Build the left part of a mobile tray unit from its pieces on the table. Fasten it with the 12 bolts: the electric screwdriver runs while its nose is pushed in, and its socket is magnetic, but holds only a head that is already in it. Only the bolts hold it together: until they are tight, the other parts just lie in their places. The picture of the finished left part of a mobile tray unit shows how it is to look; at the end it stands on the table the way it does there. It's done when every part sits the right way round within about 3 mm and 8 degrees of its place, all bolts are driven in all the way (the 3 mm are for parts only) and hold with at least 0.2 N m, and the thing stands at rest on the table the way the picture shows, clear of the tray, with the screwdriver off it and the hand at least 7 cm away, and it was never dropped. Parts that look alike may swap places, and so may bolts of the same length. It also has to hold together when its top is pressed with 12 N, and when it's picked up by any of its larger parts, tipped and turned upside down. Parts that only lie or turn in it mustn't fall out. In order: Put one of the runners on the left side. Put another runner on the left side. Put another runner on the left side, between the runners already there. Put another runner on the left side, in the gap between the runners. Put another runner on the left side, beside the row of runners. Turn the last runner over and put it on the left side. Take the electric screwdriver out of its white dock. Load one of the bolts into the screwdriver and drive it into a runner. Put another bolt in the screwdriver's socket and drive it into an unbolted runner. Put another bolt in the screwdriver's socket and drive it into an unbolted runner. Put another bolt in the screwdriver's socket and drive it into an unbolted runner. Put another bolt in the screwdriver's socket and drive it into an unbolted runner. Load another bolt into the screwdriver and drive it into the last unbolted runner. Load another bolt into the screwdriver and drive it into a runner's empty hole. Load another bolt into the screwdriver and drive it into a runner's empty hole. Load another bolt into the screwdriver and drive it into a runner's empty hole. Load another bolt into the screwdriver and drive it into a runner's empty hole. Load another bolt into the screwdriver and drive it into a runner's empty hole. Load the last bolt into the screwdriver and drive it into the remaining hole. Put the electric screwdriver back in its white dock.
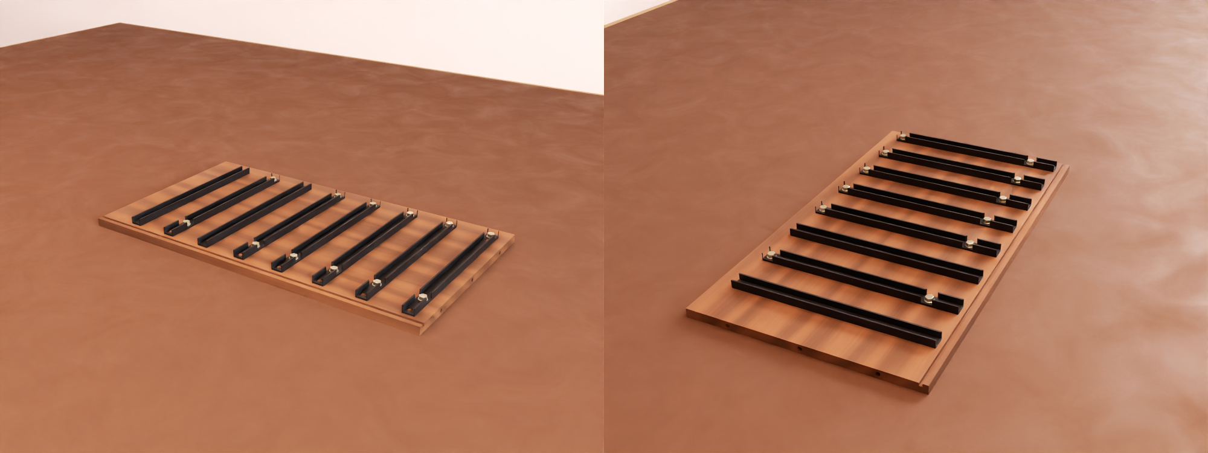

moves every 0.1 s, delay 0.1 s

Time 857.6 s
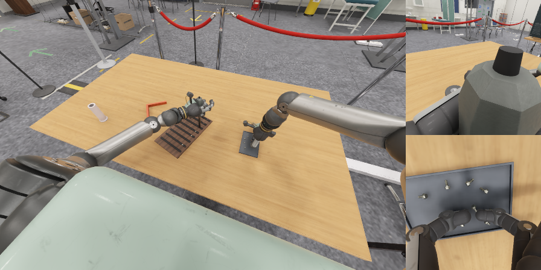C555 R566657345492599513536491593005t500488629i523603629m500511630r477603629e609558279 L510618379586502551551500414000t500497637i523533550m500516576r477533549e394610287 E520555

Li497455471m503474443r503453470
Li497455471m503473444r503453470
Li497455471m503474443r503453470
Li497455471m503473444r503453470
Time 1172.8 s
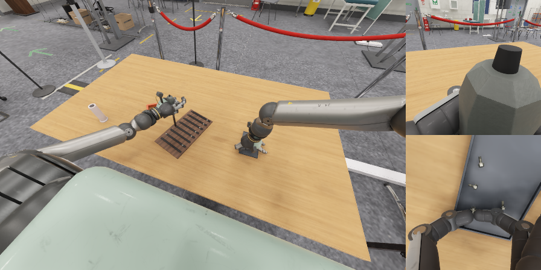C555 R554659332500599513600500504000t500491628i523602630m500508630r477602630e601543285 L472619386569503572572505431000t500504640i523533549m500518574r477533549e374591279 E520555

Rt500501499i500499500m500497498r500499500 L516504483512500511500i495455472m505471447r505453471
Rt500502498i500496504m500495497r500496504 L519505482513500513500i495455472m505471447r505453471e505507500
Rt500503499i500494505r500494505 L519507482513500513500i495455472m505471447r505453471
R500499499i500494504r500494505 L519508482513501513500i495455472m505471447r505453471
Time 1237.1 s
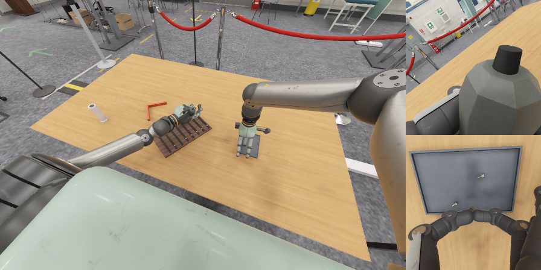C555 R554652341512599497472501404000t500492628i523587641m500506630r477592638e582540293 L493624378571507570555557439000t500504640i523533549m500518574r477533549e385606277 E520555

Li495455472m505471447r505453471
Li495455472m505471447r505453471
L500497498500501501500i495455472m505471447r505453471
L500498499i495455472m505471447r505453471
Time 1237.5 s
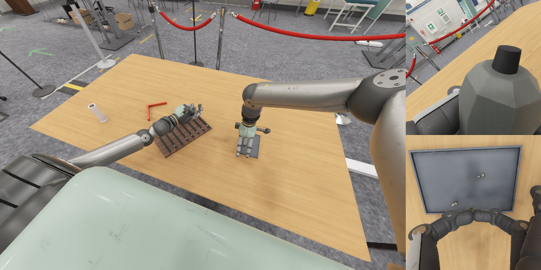C555 R554652341512599497472500404000t500492628i523583642m500506630r477592638e582540292 L494623378571506570555558439000t500504640i523533549m500518574r477533549e385606277 E520555

Li495455472m505471447r505453471
Li495455472m505471447r505453471
Li495455472m505471447r505453471
Li495455472m505471447r505453471
Li495455472m505471447r505453471
Li495455472m505471447r505453471
Li495455472m505471447r505453471
Li495455472m505471447r505453471
Li495455472m505471447r505453471
Rm500496498 Li495455472m505471447r505453471
Li495455472m505471447r505453471
Li495455472m505471447r505453471
Li495455472m505471447r505453471
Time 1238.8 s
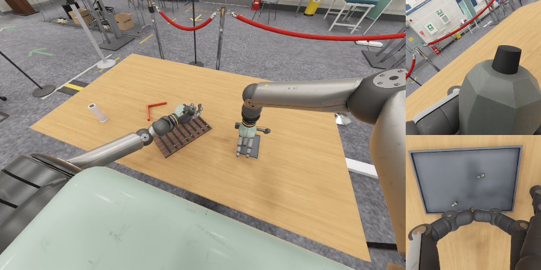C555 R554653341512599497472500404000t500492628i523583643m500506630r477592638e582540292 L494623378572506569554558439000t500504640i523533549m500518574r477533549e385606278 E520555

Li495455472m505471447r505453471
Li495455472m505471447r505453471
Li495455472m505471447r505453471
Li495455472m505471447r505453471
Li495455472m505471447r505453471
Li495455472m505471447r505453471
Li495455472m505471447r505453471
Li495455472m505471447r505453471
Li495455472m505471447r505453471
Li495455472m505471447r505453471
Li495455472m505471447r505453471
Li495455472m505471447r505453471
Li495455472m505471447r505453471
Li495455472m505471447r505453471
Li495455472m505471447r505453471
Li495455472m505471447r505453471
Li495455472m505471447r505453471
Li495455472m505471447r505453471
Li495455472m505471447r505453471
Li495455472m505471447r505453471
Li495455472m505471447r505453471
Li495455472m505471447r505453471
Li495455472m505471447r505453471
Li495455472m505471447r505453471
Li495455472m505471447r505453471
Li495455472m505471447r505453471
Li495455472m505471447r505453471
Li495455472m505471447r505453471
Li495455472m505471447r505453471
Li495455472m505471447r505453471
Li495455472m505471447r505453471
Li495455472m505471447r505453471
Li495455472m505471447r505453471
Li495455472m505471447r505453471
Li495455472m505471447r505453471
Li495455472m505471447r506453471
Li495455472m505471447r506453471
Li495455472m505471447r506453471
Li495455472m505471447r506453471
Li495455472m505471447r506453471
Li495455472m505471447r506453471
Li495455472m505471447r506453471
Li495455472m505471447r506453471
Li495455472m505471447r506453471
Li495455472m505471447r506453471
Li495455472m505471447r506453471
Li495455472m505471447r506453471
Li495455472m505471447r506453471
Li495455472m505471447r506453471
Li495455472m505471447r506453471
Li495455472m505471447r506453471
Li495455472m505471447r506453471
Li495455472m505471447r506453471
Li495455472m505471447r506453471
Li495455472m505471447r506453471
Li495455472m505471447r506453471
Li495455472m505471447r506453471
Li495455472m505471447r506453471
Li495455472m505471447r506453471
Li495455472m505471447r506453471
Li495455472m505471447r506453471
Li495455472m505471447r506453471
Li495455472m505471447r506453471
Li495455472m505471447r506453471
Li495455472m505471447r506453471
Li495455472m505471447r506453471
Li495455472m505471447r506453471
Li495455472m505471447r506453471
Li495455472m505471447r506453471
Li495455472m505471447r506453471
Li495455472m505471447r506453471
Li495455472m505471447r506453471
Li495455472m505471447r506453471
Li495455472m505471447r506453471
Li495455472m505471447r506453471
Li495455472m505471447r506453471
Li495455472m505471447r506453471
Li495455472m505471447r506453471
Li495455472m505471447r506453471
Li495455472m505471447r506453471
Li495455472m505471447r506453471
Li495455472m505471447r506453471
Li495455472m505471447r506453471
Li495455472m505471447r506453471
Li495455472m505471447r506453471
Li495455472m505471447r506453471
Li495455472m505471447r506453471
Li495455472m505471447r506453471
Li495455472m505471447r506453471
Li495455472m505471447r506453471
Li495455472m505471447r506453471
Li495455472m505471447r506453471
Li495455472m505471447r506453471
Li495455472m505471447r506453471
Li495455472m505471447r506453471
Li495455472m505471447r506453471
Li495455472m505471447r506453471
Li495455472m505471447r506453471
Li495455472m505471447r506453471
Li495455472m505471447r506453471
Rt500503499 Li495455472m505471447r506453471
Li495455472m505471447r506453471
Li495455472m505471447r506453471
Li495455472m505471447r506453471
Li495455472m505471447r506453471
Li495455472m505471447r506453471
Li495455472m505471447r506453471
Li495455472m505471447r506453471
Li495455472m505471447r506453471
Li495455472m505471447r506453471
Li495455472m505471447r506453471
Li495455472m505471447r506453471
Li495455472m505471447r506453471
Li495455472m505471447r506453471
Li495455472m505471447r506453471
Li495455472m505471447r506453471
Li495455472m505471447r506453471
Li495455472m505471447r506453471
Li495455472m505471447r506453471
Li495455472m505471447r506453471
Li495455472m505471447r506453471
Li495455472m505471447r506453471
Li495455472m505471447r506453471
Li495455472m505471447r506453471
Li495455472m505471447r506453471
Li495455472m505471447r506453471
Li495455472m505471447r506453471
Li495455472m505471447r506453471
Li495455472m505471447r506453471
Li495455472m505471447r506453471
Li495455472m505471447r506453471
Li495455472m505471447r506453471
Li495455472m505471447r506453471
Li495455472m505471447r506453471
Li495455472m505471447r506453471
Li495455472m505471447r506453471
Li495455472m505471447r506453471
Li495455472m505471447r506453471
Li495455472m505471447r506453471
Li495455472m505471447r506453471
Li495455472m505471447r506453471
Li495455472m505471447r506453471
Li495455472m505471447r506453471
Li495455472m505471447r506453471
Li495455472m505471447r506453471
Li495455472m505471447r506453471
Li495455472m505471447r506453471
Li495455472m505471447r506453471
Li495455472m505471447r506453471
Li495455472m505471447r506453471
Li495455472m505471447r506453471
Li495455472m505471447r506453471
Li495455472m505471447r506453471
Li495455472m505471447r506453471
Li495455472m505471447r506453471
Li495455472m505471447r506453471
Li495455472m505471447r506453471
Li495455472m505471447r506453471
Li495455472m505471447r506453471
Li495455472m505471447r506453471
Li495455472m505471447r506453471
Li495455472m505471447r506453471
Li495455472m505471447r506453471
Li495455472m505471447r506453471
Li495455472m505471447r506453471
Li495455472m505471447r506453471
Li495455472m505471447r506453471
Li495455472m505471447r506453471
Li495455472m505471447r506453471
Li495455472m505471447r506453471
Li495455472m505471447r506453471
Li495455472m505471447r506453471
Li495455472m505471447r506453471
Li495455472m505471447r506453471
Li495455472m505471447r506453471
Li495455472m505471447r506453471
Li495455472m505471447r506453471
Li495455472m505471447r506453471
Li495455472m505471447r506453471
Li495455472m505471447r506453471
Li495455472m505471447r506453471
Li495455472m505471447r506453471
Li495455472m505471447r506453471
Li495455472m505471447r506453471
Li495455472m505471447r506453471
Li495455472m505471447r506453471
Li495455472m505471447r506453471
Li495455472m505471447r506453471
L501497498i495455472m505471447r506453471
L502493496501500501500i495455472m505471447r506453471
L505488491502501502500i495455472m505471447r506453471
L511485482504503503500i495455472m505471447r506453471
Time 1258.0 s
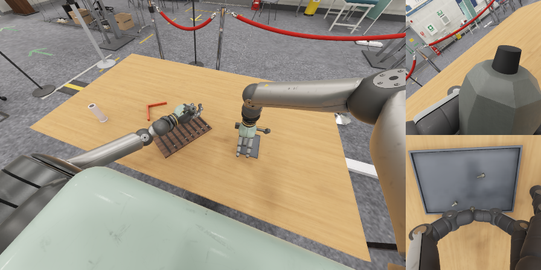C555 R554653341512599497472500404000t500492629i523583643m500506630r477592638e582540292 L494622377572506569553559440000t500504640i523533549m500518574r477533549e385606277 E520555

L518483471507505504500i495455472m505471447r506453471
L527484457510507505500i495455472m505471447r506453471
L533487447512508506500i495455472m505471447r506453471
L536491443514509506500i495455472m505471447r506453471e505508492
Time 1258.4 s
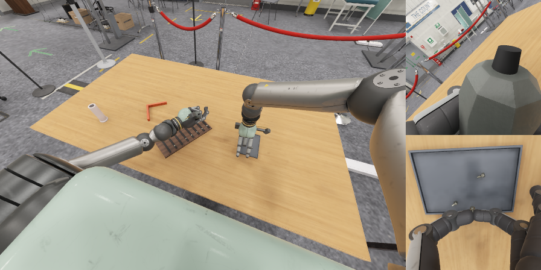C555 R554653341512599497472500404000t500492629i523583643m500506630r477592638e582540292 L501616365576503565546568443000t500504640i523533549m500518574r477533549e384605276 E520555

L536496442515510506500i495455472m505471447r506453471
L534500442515510507500i495455472m505471447r506453471
L533503441515511507500i495455472m505471447r506453471
L532507441515511508500i495455472m505471447r506453471
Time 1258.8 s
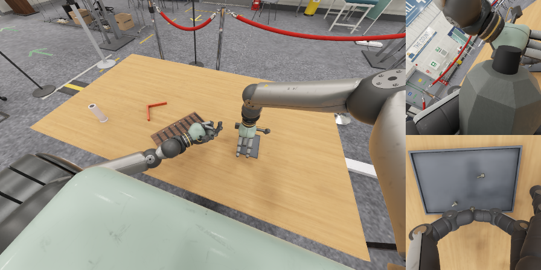C555 R554653341512599497472500404000t500492629i523583643m500506630r477592638e582541293 L519615337585497552530584456000t500504640i523533549m500518574r477533549e386610271 E520555

L530511443515511508500i495455472m505471447r506453471
L531515443516511507500i495455472m505471447r506453471
R499498500 L530518446516511507500i495455472m505471447r506453471
R496497505500503500500 L528519447516511508500i495455472m505471447r506453471
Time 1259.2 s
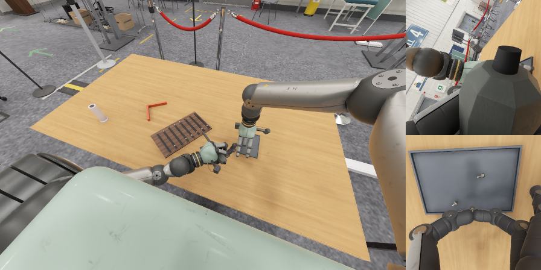C555 R554653341512599497472500404000t500492629i523583643m500506630r477592638e582541293 L532621313593495537515595473000t500504640i523533549m500518574r477533549e391616266 E520555

R491494511500506500500 L525520451515511508500i495455472m505471447r506453471e513510501
R483490518500511500500 L523519456514510507500i495455472m505471447r506453471
R475485522500517499500 L518516465511508506500i495455472m505471447r506453471
R468480522499524499500 L512511475507506504500i495455472m505471447r506453471
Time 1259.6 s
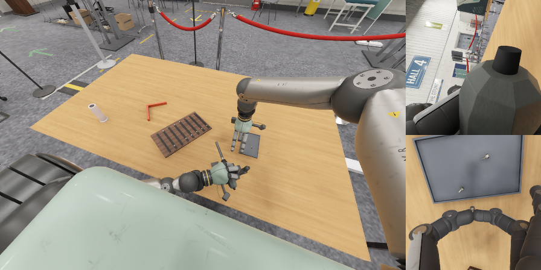C555 R548649348511599495460500408000t500492629i523583643m500506630r477592638e575542295 L543629293597498523503600494000t500504640i523533549m500518574r477533549e397621264 E520555

R463477517499529499500 L507507484505504503500i495455472m505471447r506453471
R461477505499532499500 L503503493i495455472m505471447r506453471
R461478493500534499500e469494500 L501500497i495455472m505471447r506453471
R466480480500534499500t500503498e490482498 Li495455472m505471447r506453471e500499503
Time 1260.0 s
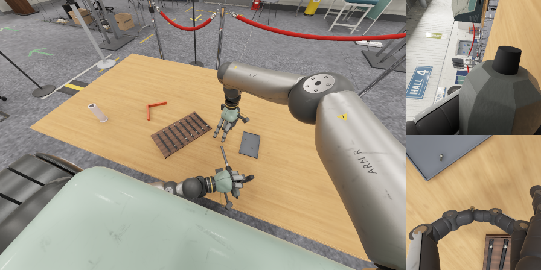C555 R532640353509599489424500435000t500492629i523583643m500506630r477592638e556545297 L546632287598500518500600500000t500504640i523533549m500518574r477533549e400623263 E520555

R473484470499531499500e508478498 Li495455472m505471447r506453471
R480490462499526500500e521481497 Li495455472m505471447r506453471
R486491461500520500500e525481496 Li495455472m505471447r506453471
R493496462499513500500e524487496 Li495455472m505471447r506453471
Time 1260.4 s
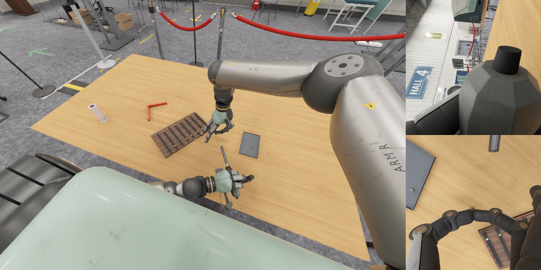C555 R520634340505599485404501473000t500492628i523583643m500506630r477592638e558536296 L546632287598500518500600499000t500504640i523533549m500518574r477533549e400622264 E520555

R497497469499508500500 L500498499501500501500i495455472m505471447r506453471
R500498479 Li495455472m505471447r506453471
R501499488 Li495455472m505471447r506453471
R501499495 Li495455472m505471447r506453471
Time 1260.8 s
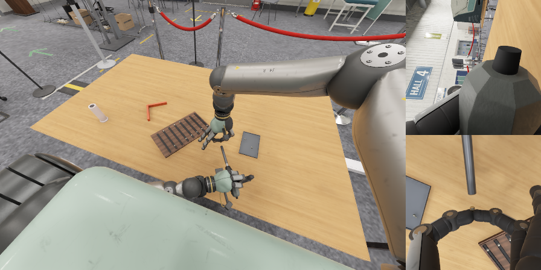C555 R519634329504599485401501483000t500492628i523583643m500506630r477592638e567532295 L546632287598500518500600500000t500504640i523533549m500518574r477533549e400623264 E520555

L501499499i495455472m505471447r506453471
R501499498500500501500 Li495455472m505471447r506453471
Li495455472m505471447r506453471
Li495455472m505471447r506453471
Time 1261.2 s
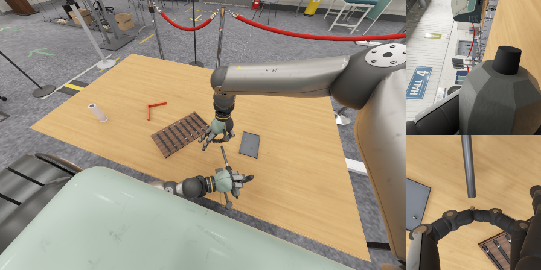C555 R519634328503599484401500483000t500492628i523583643m500506630r477592638e568532295 L546632287598500518500600500000t500504640i523533549m500518574r477533549e400623264 E520555

Li495455472m505471447r506453471
Li495455472m505471447r506453471
Li495455472m505471447r506453471
Li495455472m505471447r506453471
Li495455472m505471447r506453471
Li495455472m505471447r506453471
Li495455472m505471447r506453471
Li495455472m505471447r506453471
Li495455472m505471447r506453471
Li495455472m505471447r506453471
Li495455472m505471447r506453471
Li495455472m505471447r506453471
Li495455472m505471447r506453471
Li495455472m505471447r506453471
Li495455472m505471447r506453471
Li495455472m505471447r506453471
Li495455472m505471447r506453471
Li495455472m505471447r506453471
Li495455472m505471447r506453471
Li495455472m505471447r506453471
Li495455472m505471447r506453471
Li495455472m505471447r506453471
Li495455472m505471447r506453471
Li495455472m505471447r506453471
Li495455472m505471447r506453471
Li495455472m505471447r506453471
Li495455472m505471447r506453471
Li495455472m505471447r506453471
Li495455472m505471447r506453471
Li495455472m505471447r506453471
Li495455472m505471447r506453471
Li495455472m505471447r506453471
Li495455472m505471447r506453471
Li495455472m505471447r506453471
Li495455472m505471447r506453471
Li495455472m505471447r506453471
Li495455472m505471447r506453471
Li495455472m505471447r506453471
Li495455472m505471447r506453471
Li495455472m505471447r506453471
Li495455472m505471447r506453471
Li495455472m505471447r506453471
Li495455472m505471447r506453471
R501499498499501502500m500496498 Li495455472m505471447r506453471
R501499498499501505500 Li495455472m505471447r506453471
R502499497498502509500i500501500 Li495455472m505471447r506453471
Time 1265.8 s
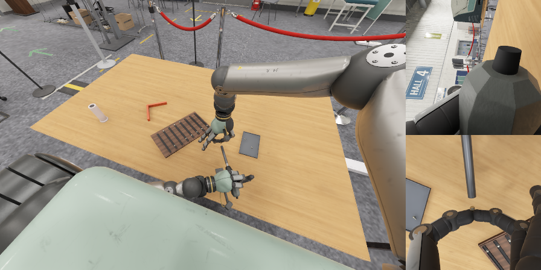C555 R519634328502599484401499483000t500492628i523583643m500506630r477592638e569532295 L546632287598500518500600500000t500504640i523533549m500518574r477533549e400623264 E520555

R502499496496504512500t500502498i500501499r500501499 Li495455472m505471447r506453471
R502499495495504515500i500501499 Li495455472m505471447r506453471
R502499495495504516500i500501499 Li495455472m505471447r506453471
R502499495496504514500i500502499m500497499 Li495455472m505471447r506453471
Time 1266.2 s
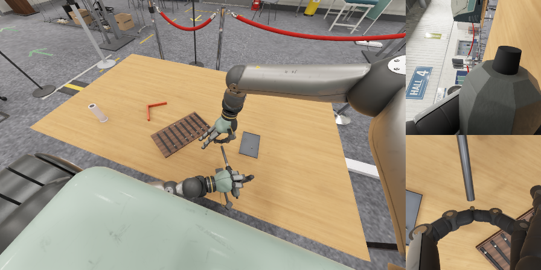C555 R519633327485597479402482488000t500492628i523584642m500506630r477590639e580536293 L546632287598500518500600500000t500504640i523533549m500518574r477533549e400623264 E520555

R502499496497503511500r500504497 Li495455472m505471447r506453471
R501499496498502507500 Li495455472m505471447r506453471
R500499495t500502499i500501500 Li495455472m505471447r506453471
R500500495 Li495455472m505471447r506453471
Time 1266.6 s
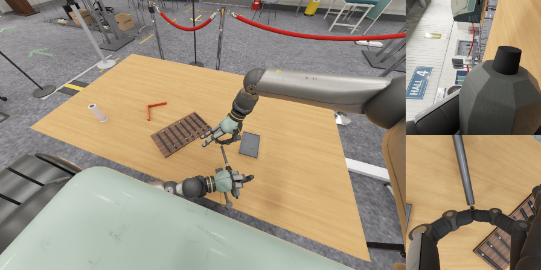C555 R519633325468591475406466494000t500492628i523585641m500506630r477589640e590541290 L546632287598500518500600500000t500504640i523533549m500518574r477533549e400623264 E520555

R501501497 Li495455472m505471447r506453471
R501502498 Li495455472m505471447r506453471
R501503498501500500500 Li495455472m505471447r506453471
R501502498503500501500m500497498 L500501500500500504500i495455472m505471447r506453471
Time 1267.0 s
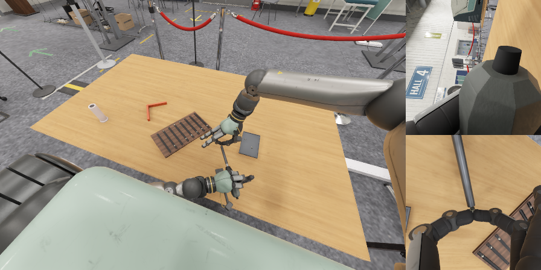C555 R519634325468591475406465494000t500492629i523586641m500506630r477590639e591542290 L546632287598500518500600500000t500504640i523533549m500518574r477533549e400623264 E520555

R501501497505500501500 L501504499499500509500i495455472m505471447r506453471
R501499497508500501500e513497493 L501507499498501514500i495455472m505471447r506453471
R501497497510500502500 L500509499497501517500i495455472m505471447r506453471
R500497497509500502500 L499510499497500519500i495455472m505471447r506453471
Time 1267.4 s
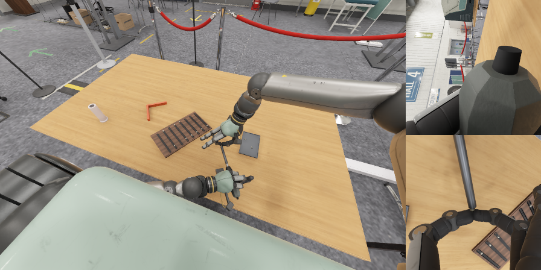C555 R519634324466592482407464492000t500492629i523586641m500506630r477590639e595542288 L546634287598511518489599498000t500504640i523533549m500518574r477533549e400622265 E520555

L499511499497500520500i495455472m505471447r506453471
R500498498 L498511498496501520500i495455472m505471447r506453471
L497510498496501520500i495455472m505471447r506453471
R500499499 L496509498496500519500i495455472m505471447r506453471
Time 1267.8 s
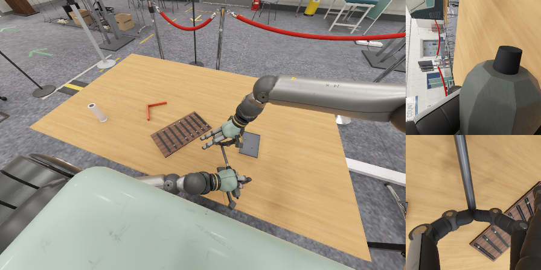C555 R519633324465593489408464489000t500492629i523586641m500506630r477590639e599541286 L545639287591538517462592494000t500504640i523533549m500518574r477533549e403623271 E520555

L496509497496500519500i495455472m505471447r506453471
R500499498 L495509496497501519500i495455472m505471447r506453471
Rt500503498 L495509497497501518500i495455472m505471447r506453471e532493540
L495508497497501518500i495455472m505471447r506453471e542489549
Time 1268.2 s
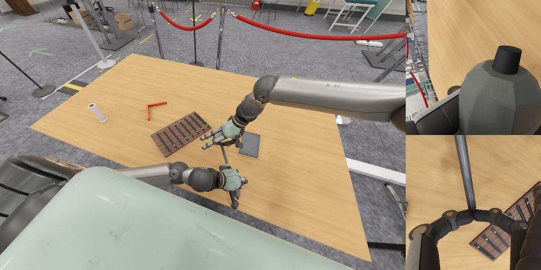C555 R519633324465593489408463489000t500492629i523586641m500506630r477590639e599541286 L543644286577562514439579490000t500504640i523533549m500518574r477533549e411624281 E520555

L494508497497501517500i495455472m505471447r506453471e552486554
L494509498497500516500i495455472m505471447r506453471e559483553
R501499499 L494507500498500514500i495455472m505471447r506453471e551483542
R501499500 Li495455472m505471447r506453471
